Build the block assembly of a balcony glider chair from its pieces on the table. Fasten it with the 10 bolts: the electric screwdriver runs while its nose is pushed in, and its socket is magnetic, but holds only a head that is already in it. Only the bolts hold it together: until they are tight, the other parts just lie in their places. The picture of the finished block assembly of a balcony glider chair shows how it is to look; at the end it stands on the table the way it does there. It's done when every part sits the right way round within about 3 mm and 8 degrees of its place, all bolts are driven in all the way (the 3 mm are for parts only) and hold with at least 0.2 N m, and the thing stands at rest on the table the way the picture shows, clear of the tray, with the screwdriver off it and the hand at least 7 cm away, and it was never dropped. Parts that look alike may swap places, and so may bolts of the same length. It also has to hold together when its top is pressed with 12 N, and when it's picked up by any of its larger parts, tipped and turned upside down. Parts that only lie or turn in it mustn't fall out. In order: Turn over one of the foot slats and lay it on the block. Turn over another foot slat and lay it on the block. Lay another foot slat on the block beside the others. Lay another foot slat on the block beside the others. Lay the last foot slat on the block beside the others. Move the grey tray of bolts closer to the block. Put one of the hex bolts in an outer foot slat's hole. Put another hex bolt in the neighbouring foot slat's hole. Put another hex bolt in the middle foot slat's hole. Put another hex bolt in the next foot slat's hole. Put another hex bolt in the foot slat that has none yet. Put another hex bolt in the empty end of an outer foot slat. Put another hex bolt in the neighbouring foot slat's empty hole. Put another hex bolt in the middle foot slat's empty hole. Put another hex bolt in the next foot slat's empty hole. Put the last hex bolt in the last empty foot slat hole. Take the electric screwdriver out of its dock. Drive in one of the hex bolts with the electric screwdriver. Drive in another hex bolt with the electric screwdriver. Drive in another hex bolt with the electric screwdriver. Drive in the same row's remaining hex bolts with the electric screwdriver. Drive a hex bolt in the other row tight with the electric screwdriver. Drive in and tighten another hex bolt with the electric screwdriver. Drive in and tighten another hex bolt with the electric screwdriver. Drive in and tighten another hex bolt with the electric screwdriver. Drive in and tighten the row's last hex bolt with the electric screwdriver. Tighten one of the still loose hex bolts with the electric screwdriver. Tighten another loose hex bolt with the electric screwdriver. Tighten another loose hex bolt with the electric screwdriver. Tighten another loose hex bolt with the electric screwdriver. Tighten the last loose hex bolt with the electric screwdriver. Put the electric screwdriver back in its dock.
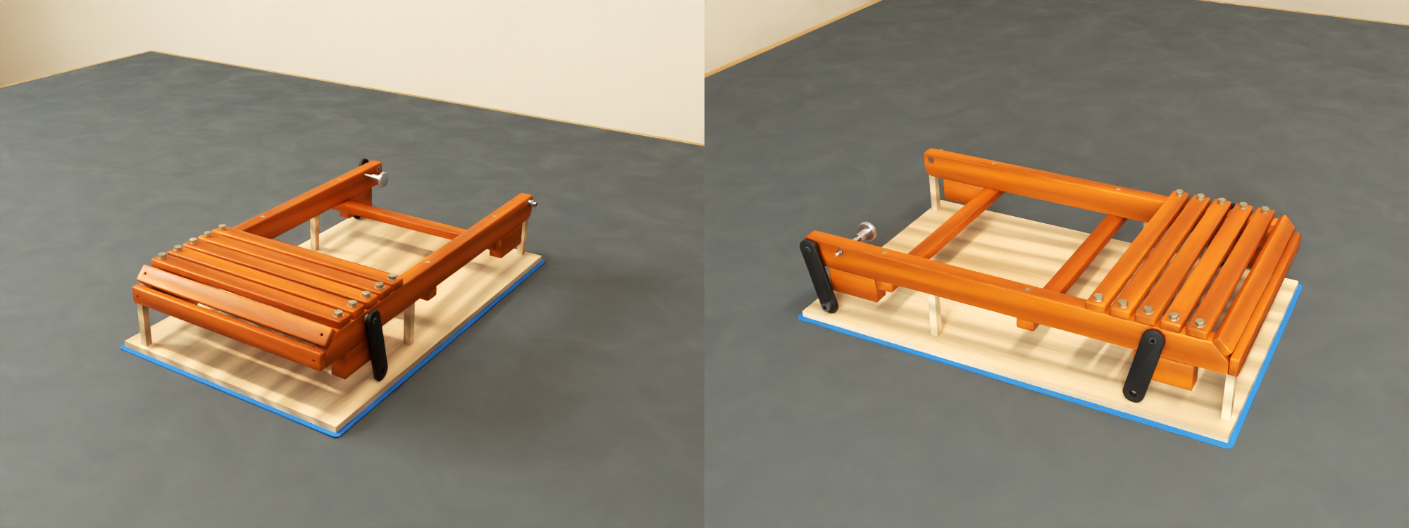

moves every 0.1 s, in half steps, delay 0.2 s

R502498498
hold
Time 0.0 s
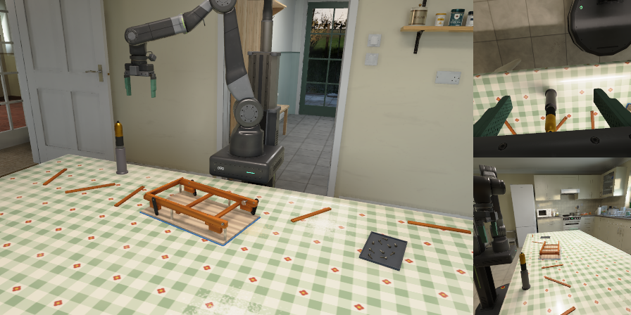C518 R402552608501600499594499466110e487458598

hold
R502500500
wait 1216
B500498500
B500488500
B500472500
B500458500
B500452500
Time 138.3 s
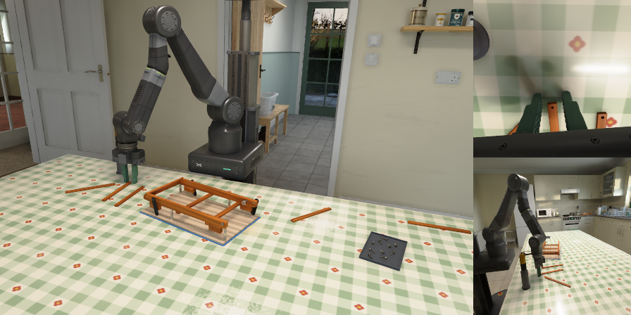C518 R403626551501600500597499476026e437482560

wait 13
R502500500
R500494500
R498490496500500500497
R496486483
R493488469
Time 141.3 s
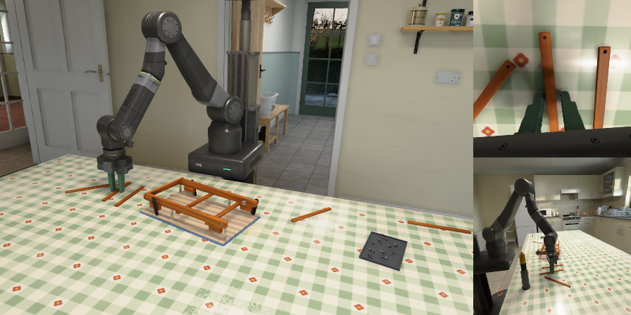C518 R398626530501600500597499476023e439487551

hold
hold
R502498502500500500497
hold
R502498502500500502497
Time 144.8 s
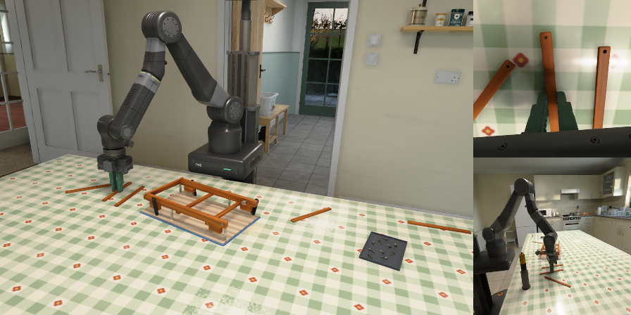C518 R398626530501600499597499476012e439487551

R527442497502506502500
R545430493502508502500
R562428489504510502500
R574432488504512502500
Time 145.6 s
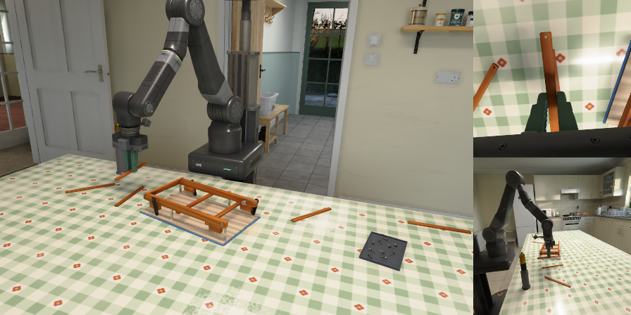C518 R417602526498600503593503464012e463469562

R593468480503518506500
R589478482501518506500
R582486485499516506500
R562490489499512506500
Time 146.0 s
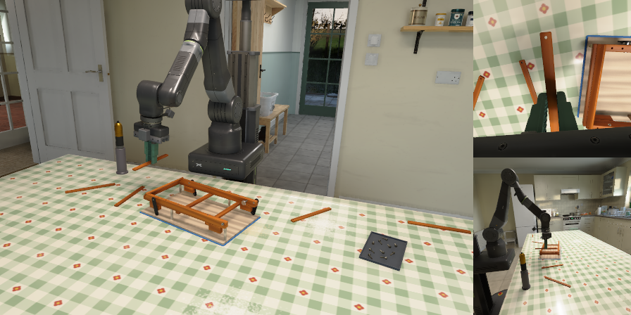C518 R436594522492600506588510453012e477464567

R541494495500508504500
R521498496
hold
hold
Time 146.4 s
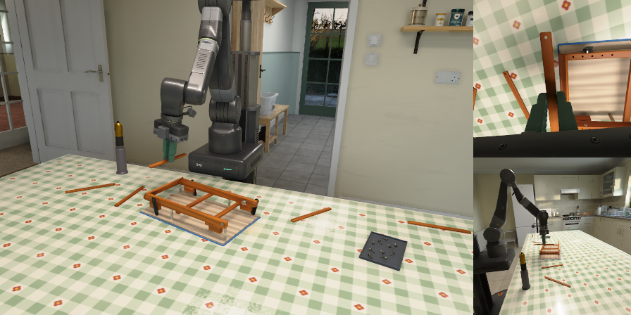C518 R447592520489599507583513446012e482463568

R500498502
hold
hold
hold
hold
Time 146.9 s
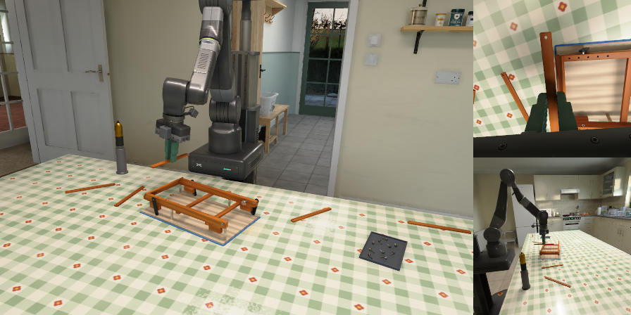C518 R448592520489599507583513446012e482463568

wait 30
R502500500
R502504498502500502500
R501510492505500507500
R502522480509500513500
R503530470512500519500
R502538466513500524500
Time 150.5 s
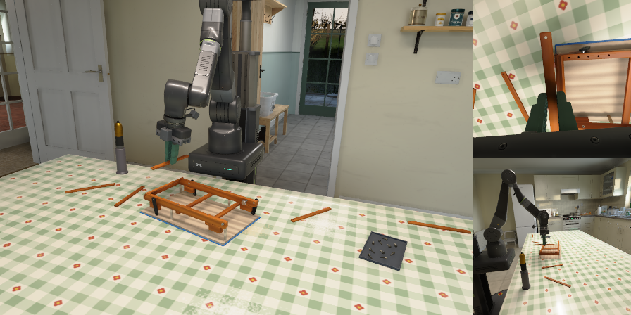C518 R448594518484598510582519446012e483465563

R500542466515500524500
R500544468514500522500
R499542474510500517500
R502532486505500511500
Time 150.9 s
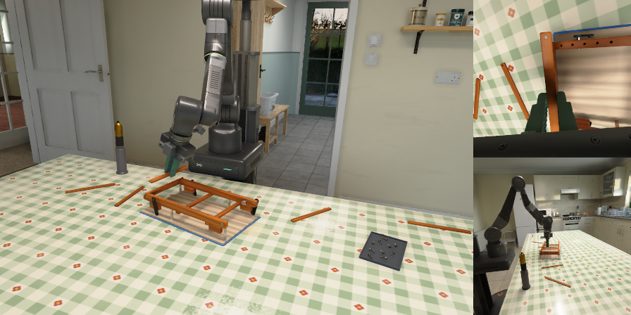C518 R448603510468592521577538450012e486474547

R502522496502500504500
R500510502
hold
R500500502
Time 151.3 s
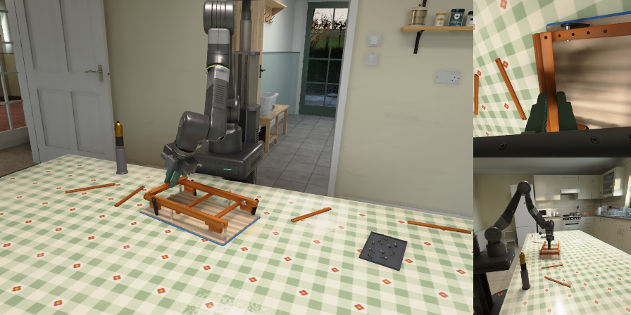C518 R448609508463590524575544451012e487479540

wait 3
R500500502
R500504502
hold
hold
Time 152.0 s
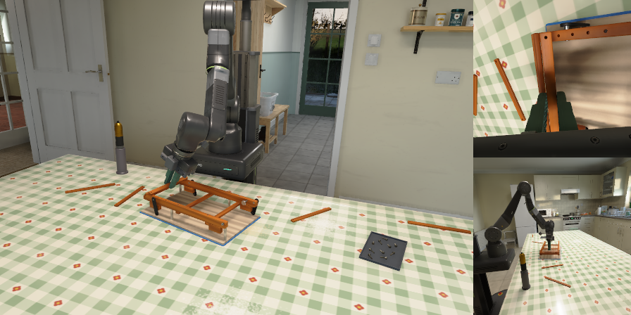C518 R448609508464590523575543451012e487479540

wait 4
R498498504
hold
hold
R500500502
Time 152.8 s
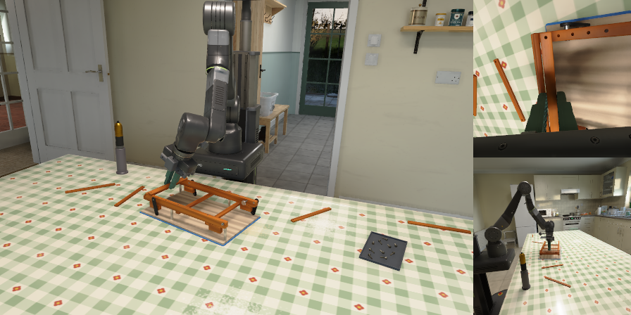C518 R448609508464590524575543451012e487479540

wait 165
R500498502500500500507
hold
hold
R500500502
hold
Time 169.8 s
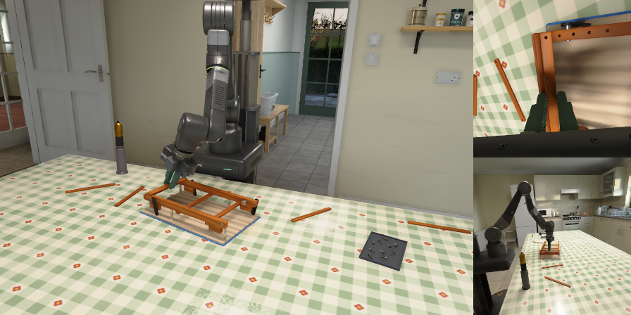C518 R448609508464590524575543451019e487479540

R502490500
R506476499500500500516
R503460494504500498500
R493448491509500495500
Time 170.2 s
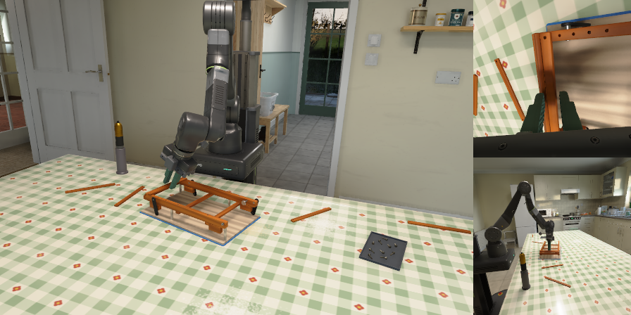C518 R448607508464590524575543451035e487478541

R467454490519500490500
R442470493528500487500
R430488496530498481500
R430496498531498477500
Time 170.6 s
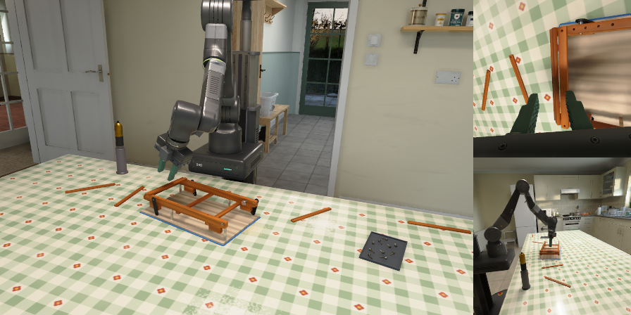C518 R442598506470589535578544456035e483478541

R434506499527498475500
R438516497525498473500
R440524497521498470500
R442532495518498470500
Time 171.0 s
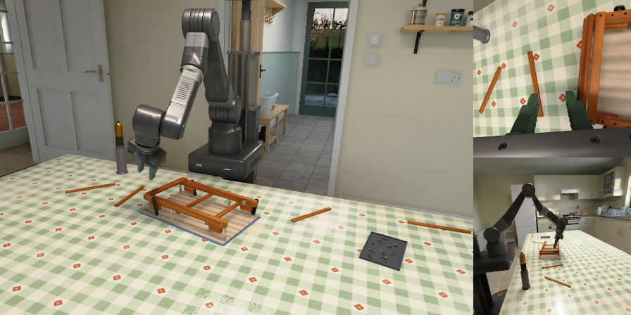C518 R429599505483585551586538465035e473485535

R442538495514498467500
R442542497510496465500
R446544498510496467500
R452542501510498469500
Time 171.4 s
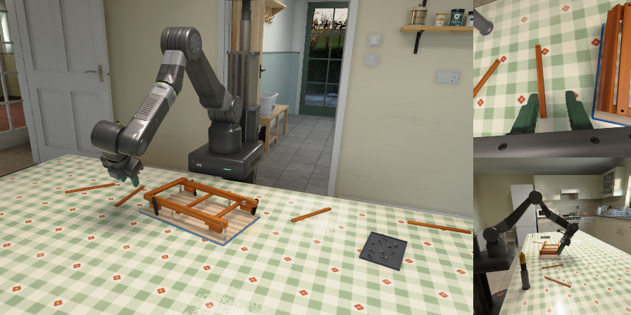C518 R415608503505579561594516471035e455503525

R464534500509500475500
R476524501506500485500
R490512503503500492500
hold
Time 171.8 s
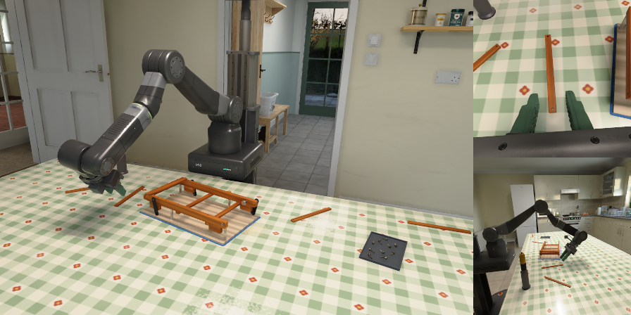C518 R407616503519573566596500472035e445518521

hold
hold
hold
hold
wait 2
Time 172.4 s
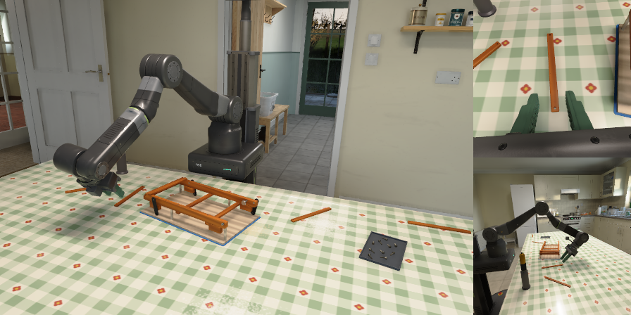C518 R406616503520572566596499472035e444519521

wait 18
R502500500500500500488
R502506500504500498500
R502512498508500497500
R502522498512500497500
R504526500512500497500
R504526502508500497500
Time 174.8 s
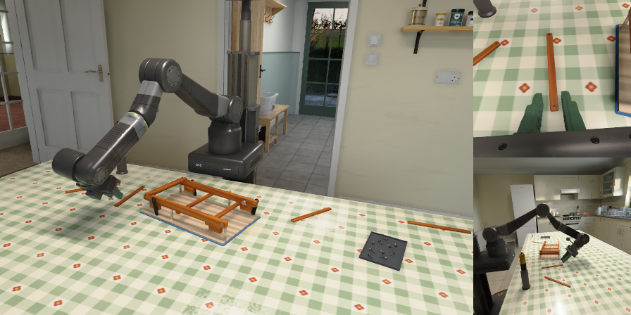C518 R406619503521568570596499472023e443525519

R502520502504500498500
R502514502
R502510502
hold
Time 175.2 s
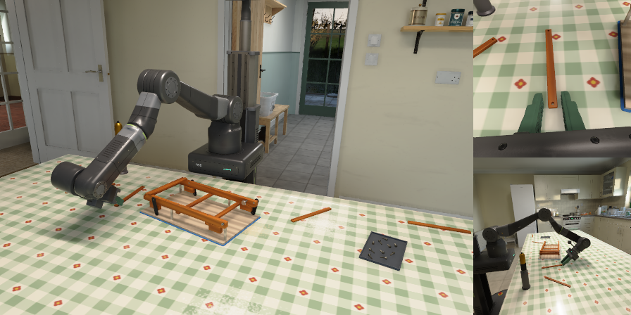C518 R407624503522564573596499472023e443531517

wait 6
R502498500500500500488
hold
hold
hold
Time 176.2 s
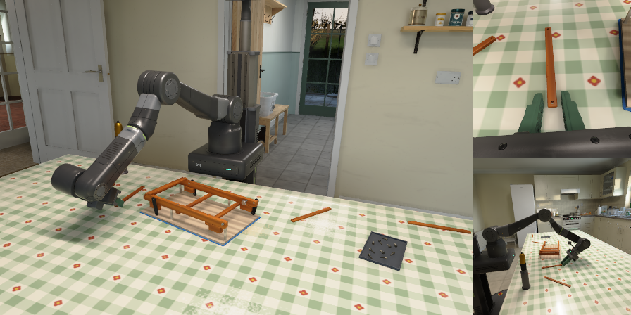C518 R407624503522564573596499472023e443532517

R502498502498500500497
hold
hold
R500498502500500500496
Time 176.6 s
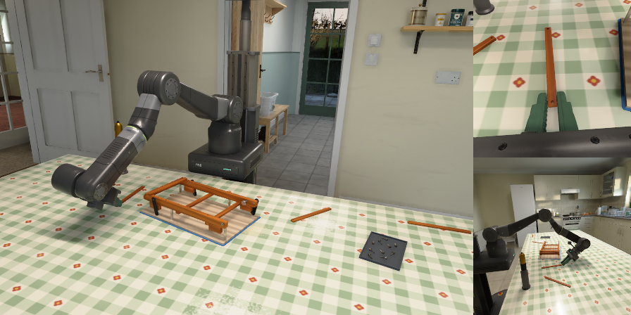C518 R407624503522565573596499472013e443531517

R500498502500500500508
hold
hold
R502492500498500502500
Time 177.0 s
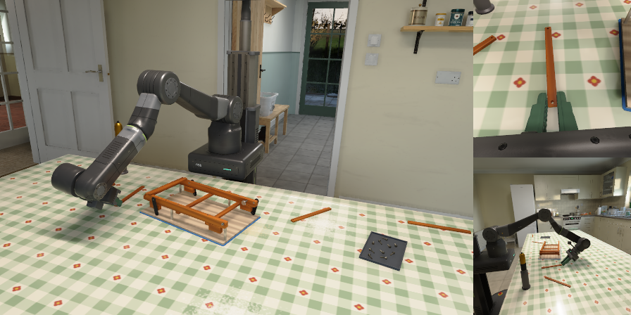C518 R407624503522565573596499472012e443531517

R504484502494500503500
R504466502483500504500
R500448502475500507500
R498436500469500509500
R498434496465500510500
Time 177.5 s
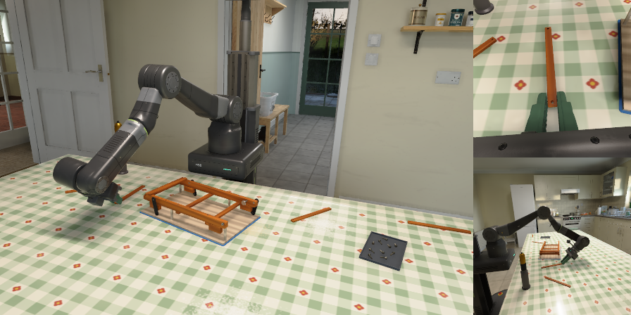C518 R407619503520571567596499472013e444519521

R495438487465500510500
R494442481465500510500
R493450477465502510500
R493452475465502510500
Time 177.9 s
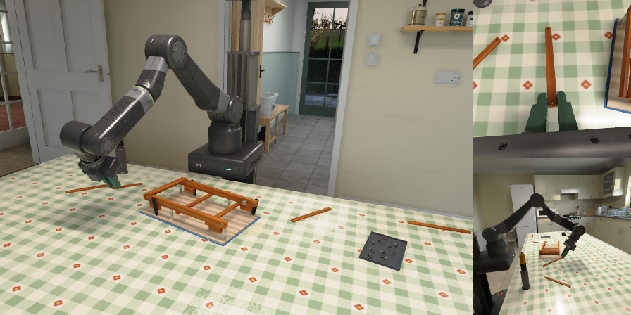C518 R406606501514587547596499473013e449499531

R491456473465500510500
R489460471465498510500
R489462469465500510500
R488464466465500510500
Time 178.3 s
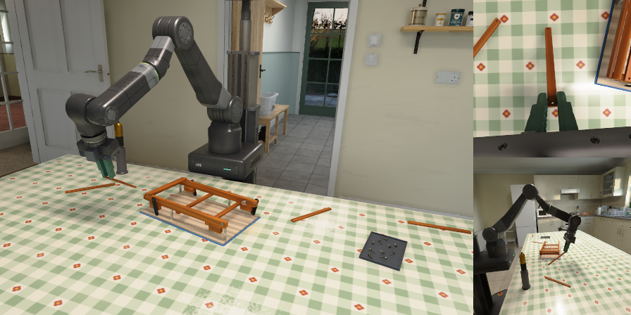C518 R404596495507597523596499472013e452488541

R488466464465500510500
R488470464465500510500
R488472464465500510500
R486474466465500510500
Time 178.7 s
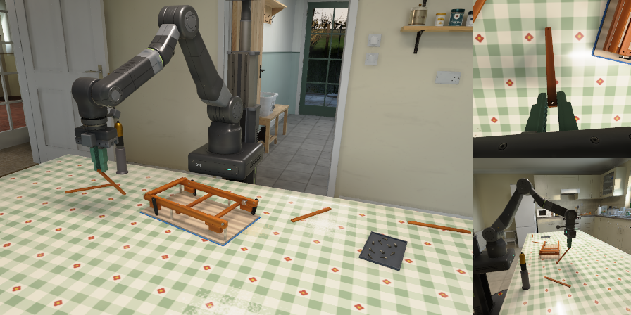C518 R401590489501600500596499473013e454482546

R486476466465500510500
R486478464463500510500
R490482465463500510500
R490486467465500510500
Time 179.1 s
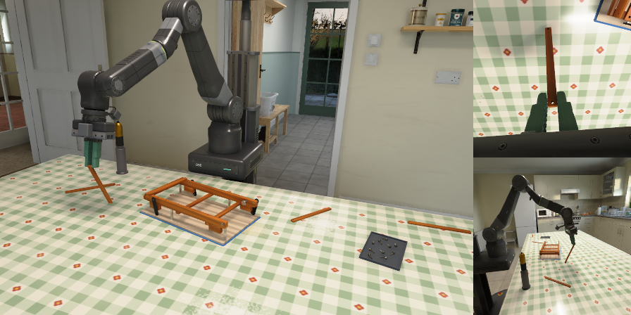C518 R398584480492595471596499473013e456476553

R489492469465500510500
R489500473465498510500
R491506475465498510500
R493510477465500510500
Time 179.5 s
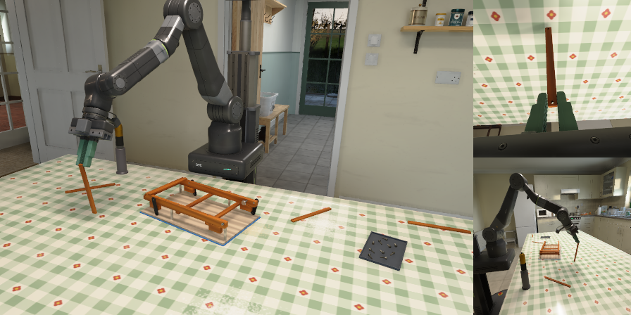C518 R395582473486586450596499473013e456475555

R497510492471502507500
R503508512481500504500
R507506525488498503500
R509508525490498503500
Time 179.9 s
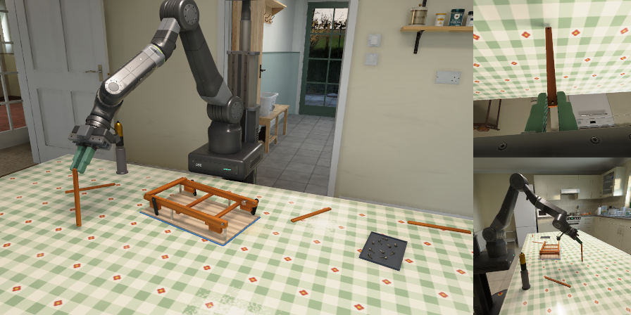C518 R393584469480569430596499473013e452476556

R515514544
R522518571
R524522589504500498500
R524528591515500496500
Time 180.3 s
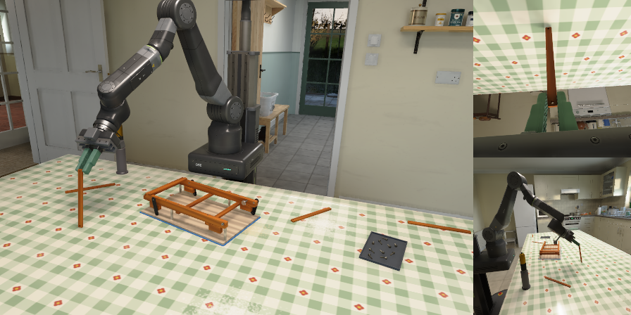C518 R396587477480564426596500473013e450474562

R523536581525500493500
R520540571533500492500
R519544563535500490500
R518548556537500490500
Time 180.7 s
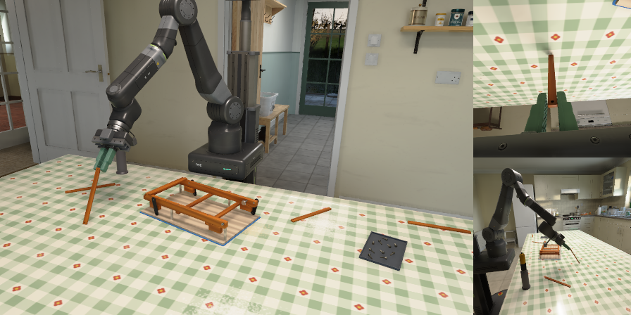C518 R400593494482571432596499473013e451471566

R514554550537500492500
R511556544537500492500
R510558537537500492500
R509558531537500492500
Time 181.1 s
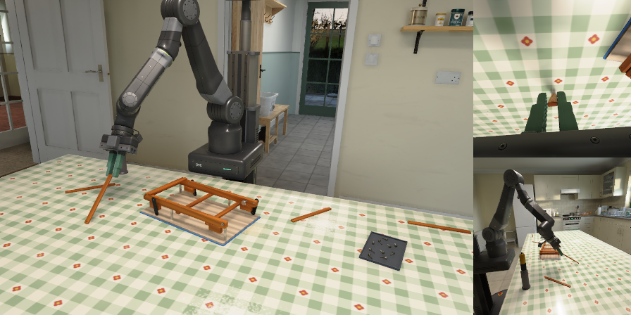C518 R404603506488587453596499473013e453473562

R507558523535500490500
R504556517533502492500
R503548512529500493500
R503538506523500495500
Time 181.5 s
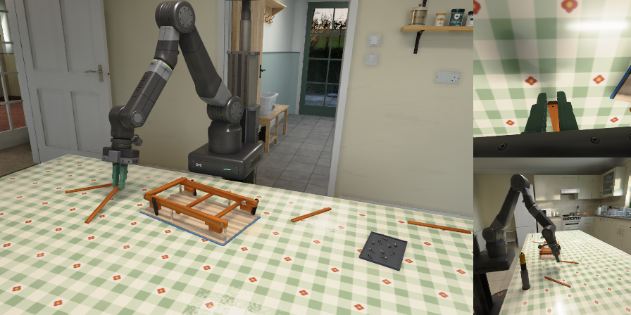C518 R405617513496598481596499473013e448482550

R504528504517500496500
R504520504512500497514
R502510502508500497513
R502504502
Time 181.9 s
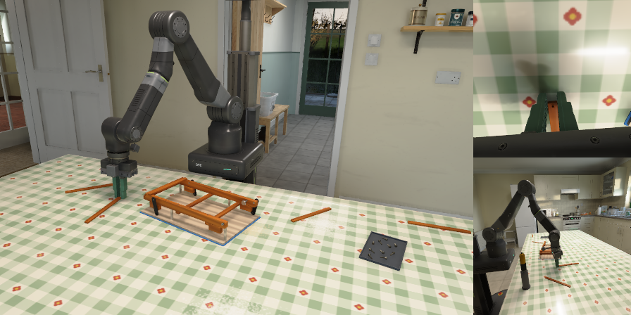C518 R406626514500600497596499473013e446488544

hold
hold
hold
R500502502500500500500
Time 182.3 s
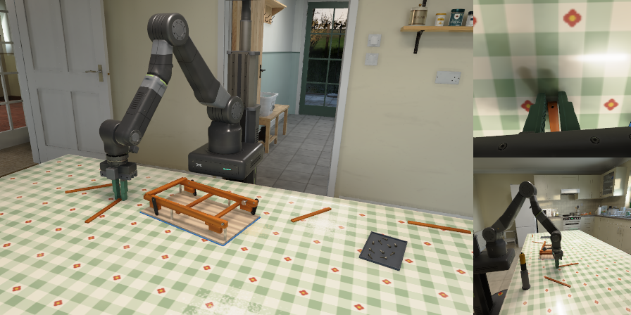C518 R406626514501600499596499473026e446489543

hold
hold
hold
hold
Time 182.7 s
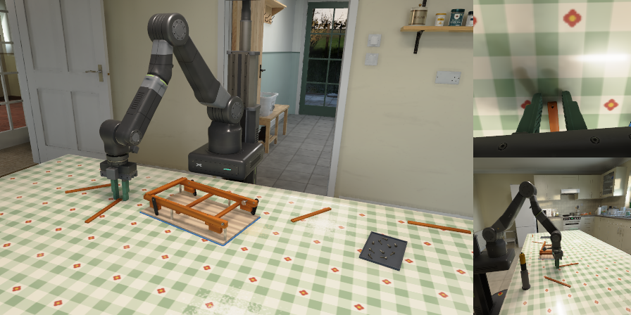C518 R406626514501600500596499473026e446489543

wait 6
R502500500
R502496500
R500492496500500500497
R498488484
R493490469
R489494456
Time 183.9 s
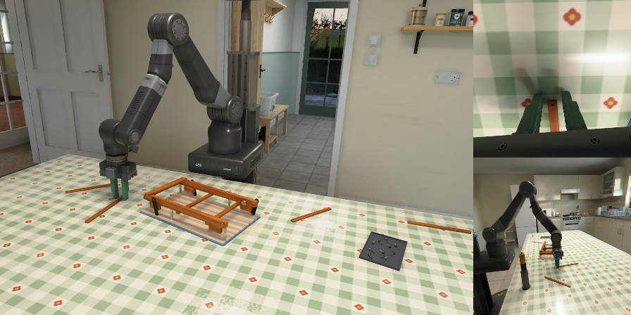C518 R405625513501600500596499473023e446489543

R486496450
R486496448
R488500450
R487502452
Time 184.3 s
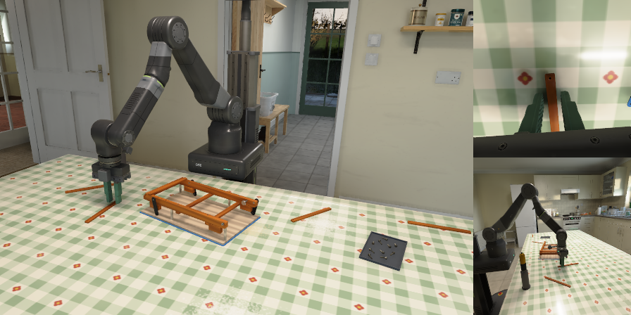C518 R402624502501600500596499473023e446492539

R489504458
R493506471
R498506486
R499502494
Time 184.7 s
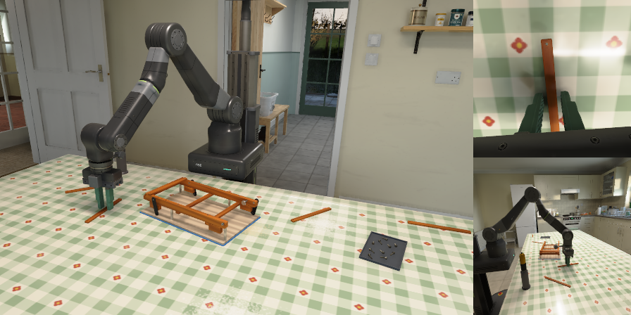C518 R400625494501600500596499473023e446496536

hold
hold
R502498502498500500497
hold
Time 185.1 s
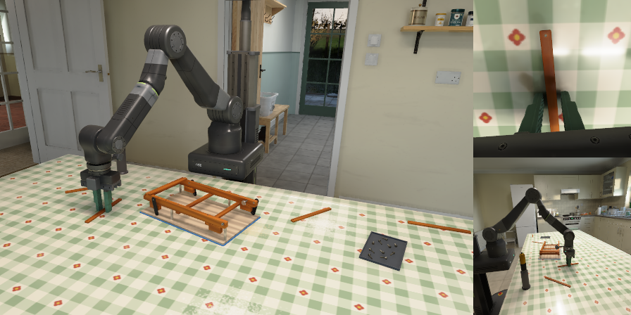C518 R399626492501600500596499473023e445498535

hold
R502498500500500500497
hold
R502500502500500500497
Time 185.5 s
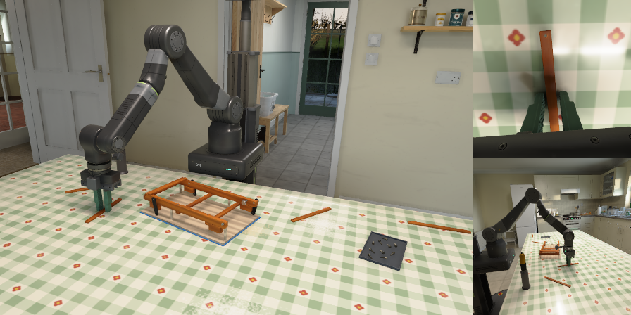C518 R400626493501600499596499473017e445498535

R500500502
R500498502500500500497
hold
hold
